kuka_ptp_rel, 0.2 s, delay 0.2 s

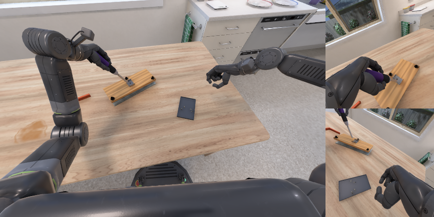R joints 112 71 -116 104 113 -41 -2, 482 -270 155, -13 28 -95, 87 49 2, 2, tips 17 35 106, 18 59 107, 6 43 74, -10 40 66, -22 39 60. L joints 48 19 -4 108 30 -101 28, 565 225 225, 14 -31 -94, -99 -12 -11, 23, tips 15 -28 124, 23 -66 125, 6 -66 124, -10 -42 56, -22 -42 51. Torso joints 241. Base. Head -3 53. Camera 109 -5 555, 53 -3 -85, -6 -100 0

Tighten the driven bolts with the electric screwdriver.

R: GRIP(1.2)
L: GRIP(8.4)
